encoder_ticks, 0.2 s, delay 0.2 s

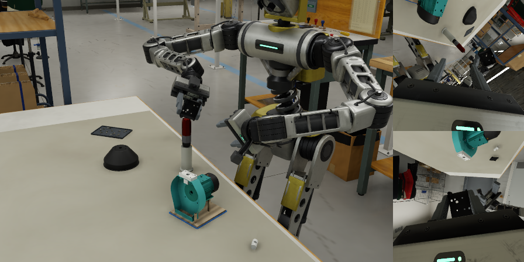R joints 74 44 -87 125 22 -42 40, 472 4 284, 66 65 -38, -76 55 -35, 46. L joints 67 51 -71 80 142 -79 31, 454 149 256, -24 -88 -40, 38 -47 80, 58. Torso joints 436. Base. Camera 1278 920 724, -62 -68 -38, -74 67 1
2894,2543,1060,3468,2294,1574,2501,46,2809,2632,1236,2953,3669,1150,2406,58,436,0,0,2048

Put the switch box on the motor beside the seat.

2733,2363,1022,3395,1836,1436,2491,40,2812,2634,1238,2956,3670,1149,2411,58,432,0,0,2048
